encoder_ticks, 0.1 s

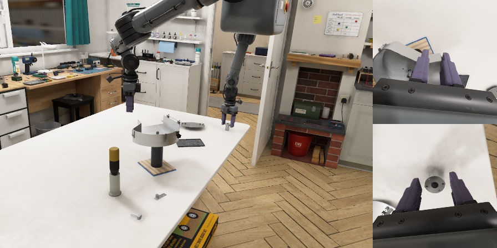R joints 33 57 -115 48 -11 14 29, 213 -623 42, -1 -1 -100, -95 31 0, 54. L joints 61 6 -83 57 -76 -26 -16, 501 23 252, 0 0 -100, 45 -89 0, 24. Torso joints 686. Base. Camera -234 1131 652, 36 -87 -33, -91 -40 6
2420,2702,735,2599,1919,2203,2376,54,2739,2112,1102,2700,1180,1753,1862,24,686,0,0,2048

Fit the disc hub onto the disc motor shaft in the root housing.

2419,2700,736,2596,1920,2204,2376,28,2739,2112,1102,2700,1180,1753,1862,24,686,0,0,2048
